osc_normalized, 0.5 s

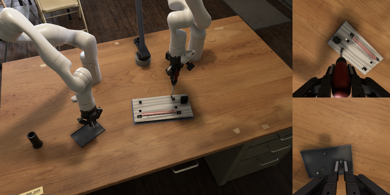R 399 -394 51, 0 0 -100, -32 95 0, 11. L 352 58 205, 2 1 -100, 50 -86 0, 32. Camera 1155 -357 1109, -60 20 -77, 31 95 0

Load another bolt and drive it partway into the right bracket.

[0.001, -0.001, -0.061, 0.000, 0.001, -0.061, 0.74, 0.022, 0.014, -0.104, 0.000, 0.000, 0.000, 1.00]
